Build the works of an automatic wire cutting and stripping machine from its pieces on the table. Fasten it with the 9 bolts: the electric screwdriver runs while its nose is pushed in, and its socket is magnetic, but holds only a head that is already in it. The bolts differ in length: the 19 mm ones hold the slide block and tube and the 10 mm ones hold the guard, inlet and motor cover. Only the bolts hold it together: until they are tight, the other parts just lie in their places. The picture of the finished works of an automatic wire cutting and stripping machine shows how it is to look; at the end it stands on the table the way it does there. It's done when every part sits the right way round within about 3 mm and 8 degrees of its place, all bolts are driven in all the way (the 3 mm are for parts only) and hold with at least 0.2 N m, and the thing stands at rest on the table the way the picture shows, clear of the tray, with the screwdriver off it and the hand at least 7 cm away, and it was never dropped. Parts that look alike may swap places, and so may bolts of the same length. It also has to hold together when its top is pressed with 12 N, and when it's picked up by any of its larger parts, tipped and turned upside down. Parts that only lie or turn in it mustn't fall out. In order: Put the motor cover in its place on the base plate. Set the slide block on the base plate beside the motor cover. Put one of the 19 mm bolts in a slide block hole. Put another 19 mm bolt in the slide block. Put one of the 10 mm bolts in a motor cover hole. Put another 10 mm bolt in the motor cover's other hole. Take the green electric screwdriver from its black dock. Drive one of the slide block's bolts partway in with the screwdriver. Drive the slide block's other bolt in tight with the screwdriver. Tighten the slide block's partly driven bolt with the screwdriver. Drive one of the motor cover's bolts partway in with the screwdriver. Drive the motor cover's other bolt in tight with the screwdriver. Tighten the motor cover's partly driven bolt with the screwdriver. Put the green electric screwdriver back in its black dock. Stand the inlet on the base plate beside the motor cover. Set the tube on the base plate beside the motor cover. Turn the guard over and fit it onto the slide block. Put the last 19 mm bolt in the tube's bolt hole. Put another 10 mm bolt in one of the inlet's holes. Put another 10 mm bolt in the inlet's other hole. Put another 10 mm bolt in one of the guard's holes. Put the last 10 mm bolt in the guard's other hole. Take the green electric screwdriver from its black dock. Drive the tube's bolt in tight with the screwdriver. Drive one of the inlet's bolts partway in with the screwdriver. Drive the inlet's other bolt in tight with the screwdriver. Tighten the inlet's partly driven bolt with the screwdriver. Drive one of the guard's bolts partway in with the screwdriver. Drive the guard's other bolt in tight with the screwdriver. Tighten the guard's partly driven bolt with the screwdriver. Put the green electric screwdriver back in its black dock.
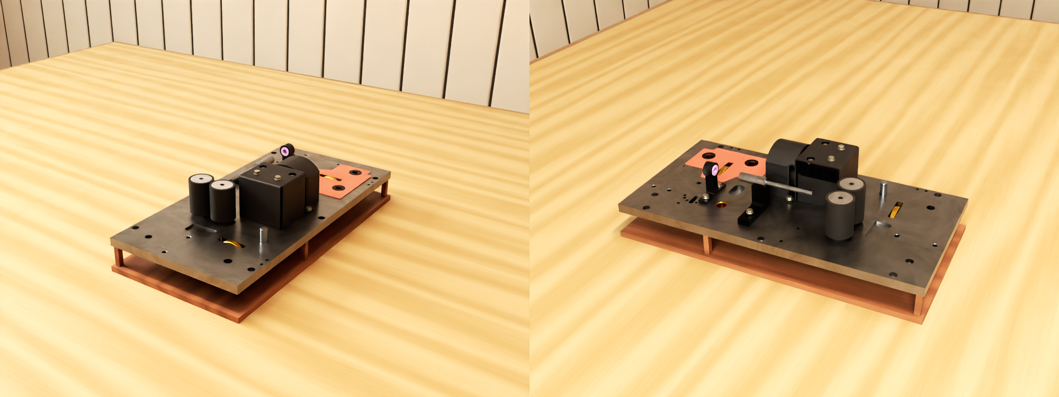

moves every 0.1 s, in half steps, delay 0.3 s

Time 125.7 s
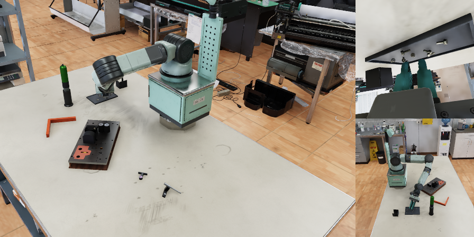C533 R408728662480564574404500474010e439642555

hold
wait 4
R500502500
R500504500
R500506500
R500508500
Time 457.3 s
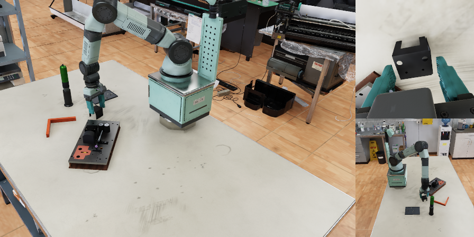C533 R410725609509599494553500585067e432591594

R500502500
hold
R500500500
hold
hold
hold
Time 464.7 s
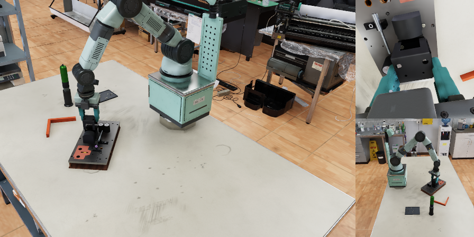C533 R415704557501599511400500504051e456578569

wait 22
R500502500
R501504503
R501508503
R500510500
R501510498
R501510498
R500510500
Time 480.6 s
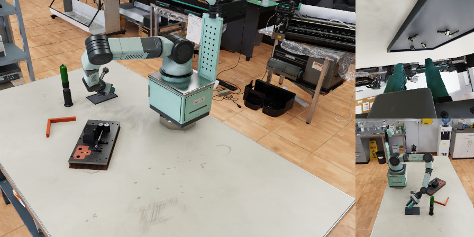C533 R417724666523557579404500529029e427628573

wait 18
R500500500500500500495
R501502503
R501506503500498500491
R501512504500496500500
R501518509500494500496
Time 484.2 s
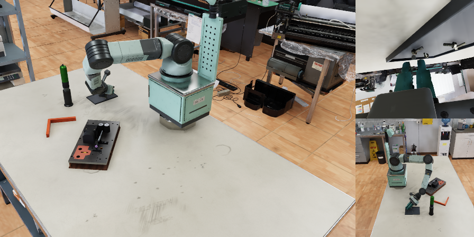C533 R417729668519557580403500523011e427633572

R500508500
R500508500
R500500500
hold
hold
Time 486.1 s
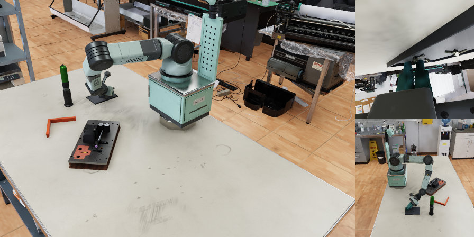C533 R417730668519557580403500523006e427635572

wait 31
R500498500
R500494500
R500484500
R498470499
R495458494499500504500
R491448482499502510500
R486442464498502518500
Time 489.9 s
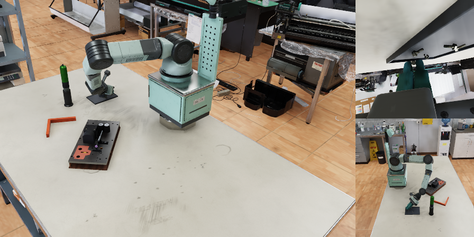C533 R417728668519557580403500523006e427633572

R478444445497504529500
R472448430497504537500
R470456415493506542500
R471458407490506545500
R472460401488508546500
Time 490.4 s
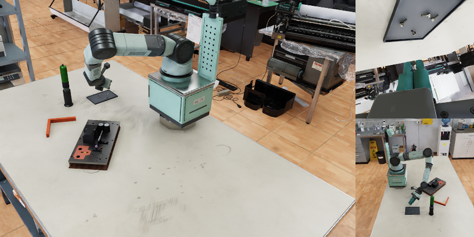C533 R413714659510561578405484525006e433619566

R479462401484510543500
R484466398480510542500
R488470398479510540500
R494474393477512539500
R499478395473514538500
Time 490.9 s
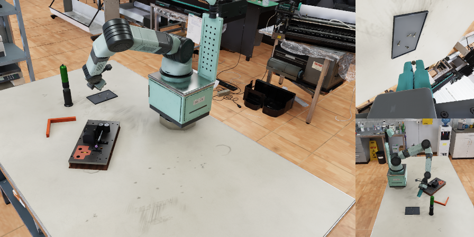C533 R406703633489569571421451536006e451605551

R506484395470514535500
R512488395469514532500
R518494390468516530500
R522498396464518527500
R530504396463518524500
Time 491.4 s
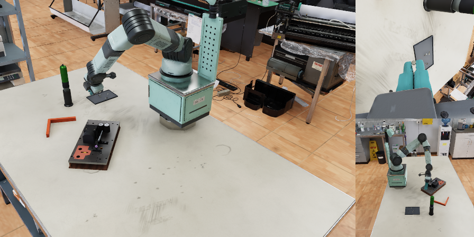C533 R406697605470577556446438557006e470594544

R536508398462518520500
R543514398461518517500
R547518404462520513500
R552520407462520509500
R557524411462520507500
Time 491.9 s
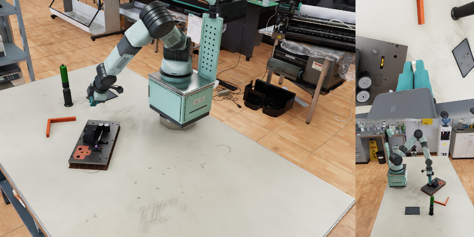C533 R413698577460584535472452583006e487586543

R565530413463522503500
R565534420465522499500
R555536431467518498500
R542538446473514498500
R525540462482510497500
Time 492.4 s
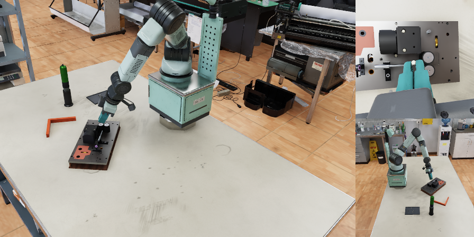C533 R429704552458590513493482598006e496582544

R509538478490506497500
R497534491494504498500
R492526498
R492516500
R496508501
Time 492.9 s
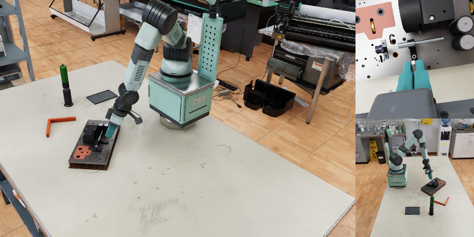C533 R436715541460592502503499600006e490584544

hold
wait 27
R498502499
R498506499
R497508501
R496508499
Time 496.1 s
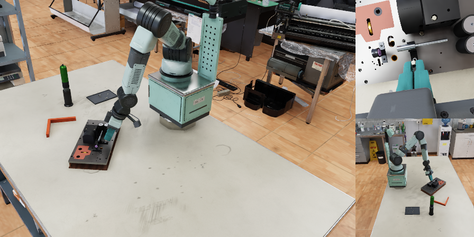C533 R435718541460592501504500600006e485586543

R496506499
hold
hold
R502500501
hold
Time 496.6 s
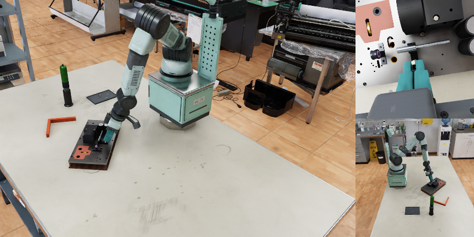C533 R434719541460592501504500600006e483588543

R500502500
hold
hold
hold
hold
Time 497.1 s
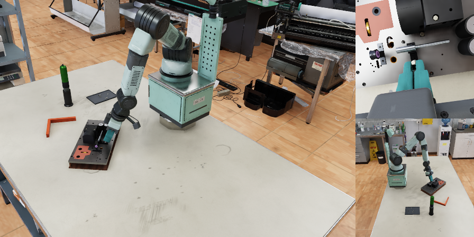C533 R434720541460592501504500600006e483588543

R501502498
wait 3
R502504501
R502508501
R502510501
R502508501
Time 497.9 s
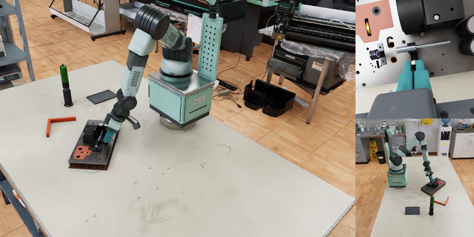C533 R434720541460592501504500600006e483588542

hold
R500502500
hold
hold
hold
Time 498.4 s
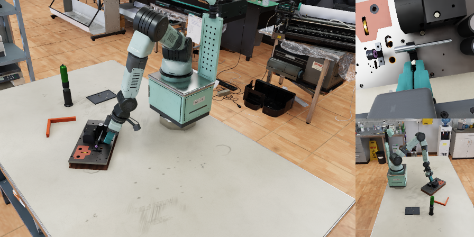C533 R435722541460592501504500600006e482590542

hold
hold
hold
hold
R500500500500500500515
R500500500500500500506
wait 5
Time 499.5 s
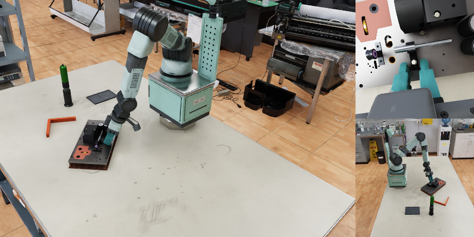C533 R435722541460592501504500600012e482590542

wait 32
R502496501
R504492499500500500504
R507480498
R508468500
R506458508501502498500
R499454516500506494500
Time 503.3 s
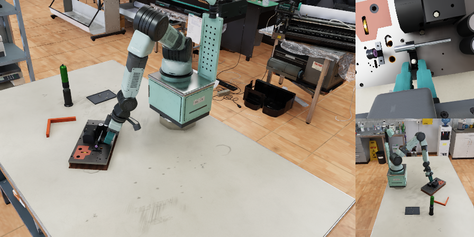C533 R435721541460592501504500600015e482589542

R481458528498514487500
R463466543496520480500
R448478559495524475505
R436484570494528471503e412484560
R434490576493530470500
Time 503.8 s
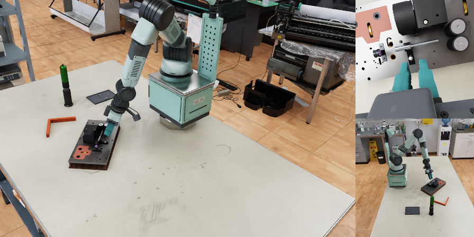C533 R434711545465594502509501600016e486580548

R440492578489530469500
R444492583488532471500
R451492583488530473500e428510563
R453494588486532472500
R460496588483530474500
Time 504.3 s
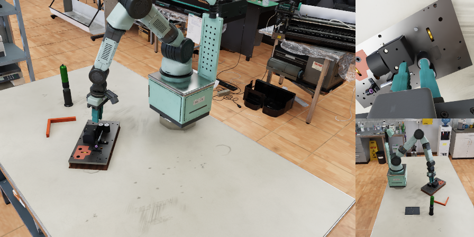C533 R419707563491600501534502594019e463576565

R465500592483530476500
R469500593483528476504
R474502595482528478500
R478502596479530479500
R483504595479530481500
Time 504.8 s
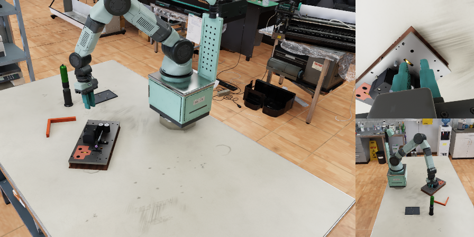C533 R408705587514598486560503580019e444580584

R486506598479528481500
R493508596478528483500
R497510596476528484505
R503510597476528484500
R507510599475528486503e483558600
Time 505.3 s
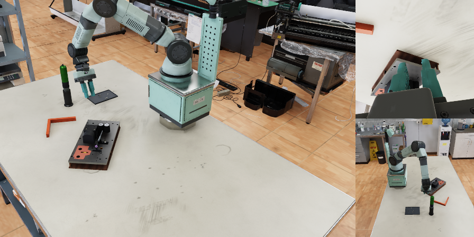C533 R402706613526589463579502561023e431590608

R513510598474528488500
R516512595474528488500
R522514595474528490500
R528514593473528492500
R529516589475526494500
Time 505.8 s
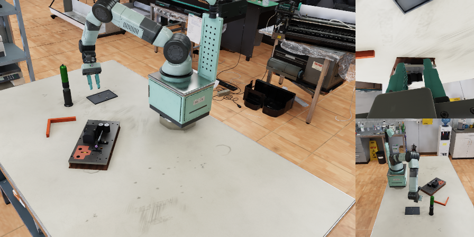C533 R403708638524574437593502538028e425604635

R525522579477524495500
R521530559482518497500
R518540543486512498505
R507542523492506498500
R503542509498504499497
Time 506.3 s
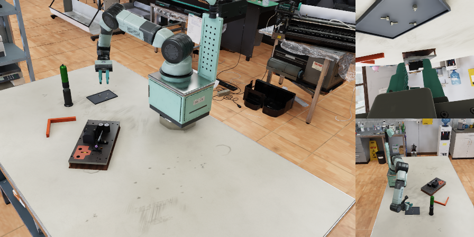C533 R410712663511555417599500514026e431621662

R499532502
R500524500
R500512500
hold
hold
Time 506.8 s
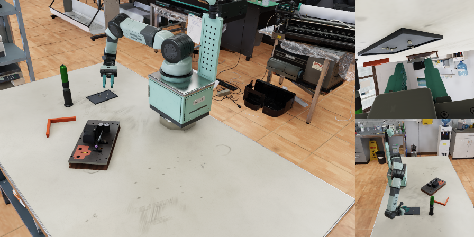C533 R412722669506549413600500507028e435633670

hold
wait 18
R500502500500500500503
R499504497
R499506496500502500491
R500510494
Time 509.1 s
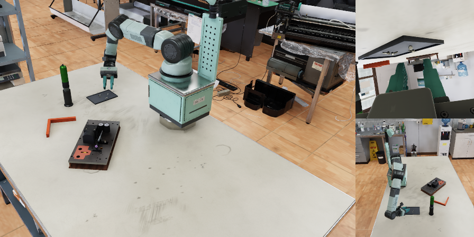C533 R412724669506550413600500507028e435635671

R500514494500502500482
R499518491500504500500
R499516491500504500494
R500512494
R499508497500502500500
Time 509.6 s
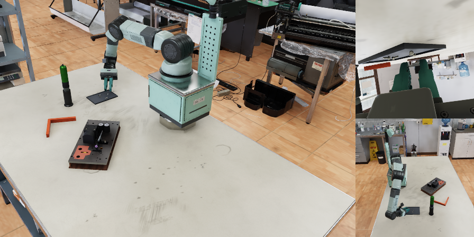C533 R412727667505550413600500506013e434636670

hold
hold
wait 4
R501504498
R501506498
R500508500
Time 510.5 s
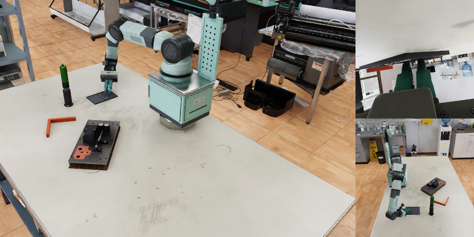C533 R412729666503550413600500503011e434637671

R500508500
R500508500
R500500500
hold
hold
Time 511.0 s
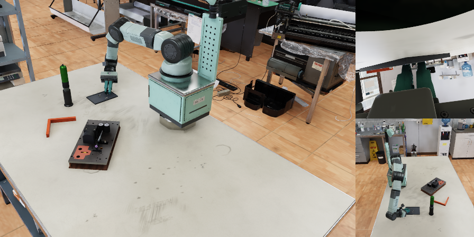C533 R412730666503549413600500504011e434639671

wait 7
R500500500500500500489
hold
hold
hold
hold
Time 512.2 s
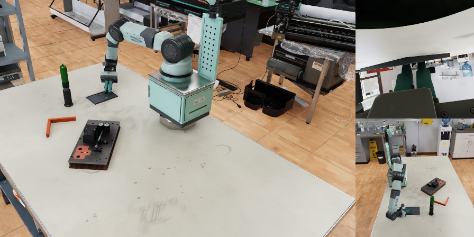C533 R412730666503550413600500503011e434638671

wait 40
R500496500
R500492500
R500480500
R501468498
R495454494501494504500
R492444487501490509500
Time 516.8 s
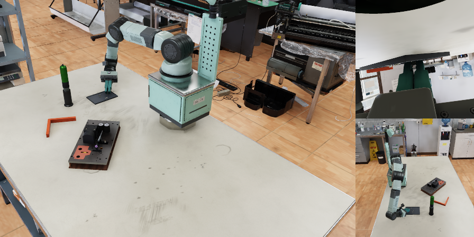C533 R412729666503550413600500503006e434637671

R485440474503482516500
R478438464505474525500
R471444453505466531500
R471450447506460533500
R470450442506458535500
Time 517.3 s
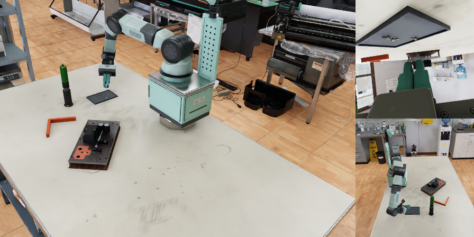C533 R410717663506551414599507511006e433625667

R472452441503458537500
R474454437503456537500
R474454435501456536500
R477458438500456534500
R478460436500456534500
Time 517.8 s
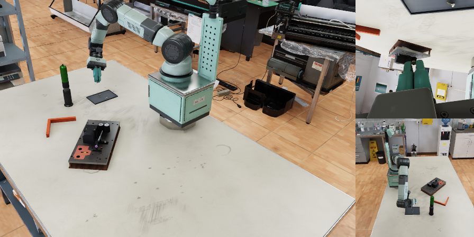C533 R403703649518559422582535545006e430609654

R482464438500456534500
R483466434498454533500
R486472437497454530500
R487474435497452530500e505472451
R489478436497454530500
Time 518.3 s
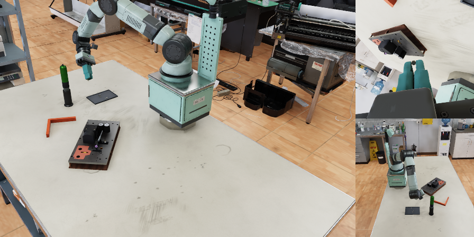C533 R397693633527567431547554570006e431596641

R491480434497454530500
R495484436495454530500
R498486434494452527500
R498490432494450527500
R500494433494450527500
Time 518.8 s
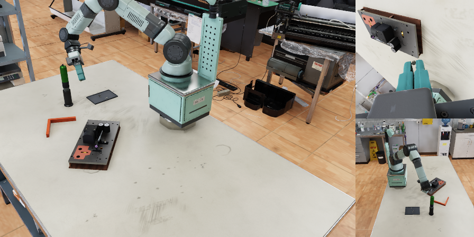C533 R393685614535575444491562578006e432588629

R501496435494452525500
R503500436494452525500
R506506435492450525500
R508508435493450523500
R508512433493448523500
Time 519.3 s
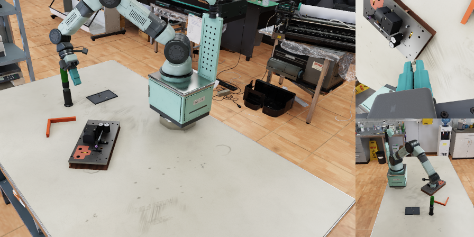C533 R393683597538581456444558559006e434584620

R511514432491448522500
R515518433491448522500
R516518436491450520500
R517522434491448520500
R517526438492448518500
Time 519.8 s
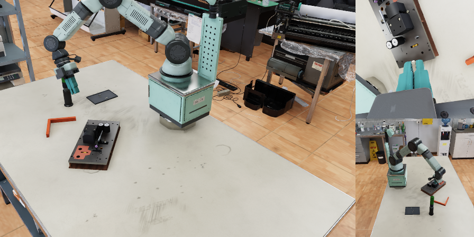C533 R395686579538587468413545520006e435583611

R522528438492448518500
R524530438492448518500
R526532437493448517500
R526534437493446517500
R528536438493446517500
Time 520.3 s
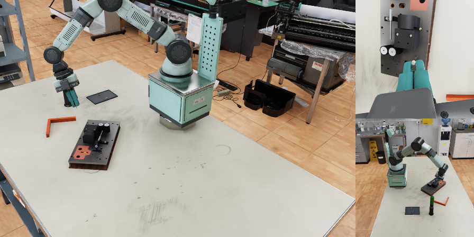C533 R400692562534592479408528472006e435585602

R532538437491446516500
R534540439491446514500
R533540441493446515500
R534540446493452515500
R536544451494456511500
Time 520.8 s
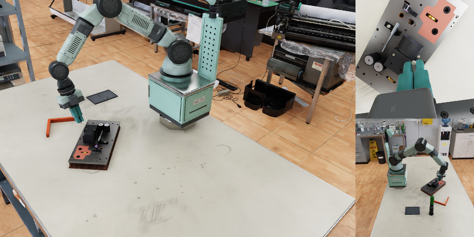C533 R407701545528595488430511429006e434589592

R530544463496466507500e504522459
R527544473496476505500
R522540484499488504500
R517534493499496502500
R509522499
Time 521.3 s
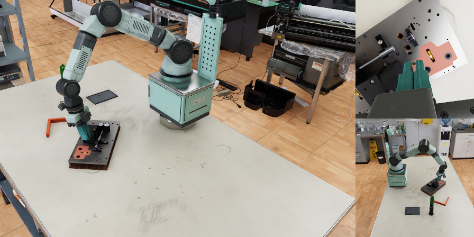C533 R416713531522597493466501406006e435595580

R504512499
hold
hold
R500500500
hold
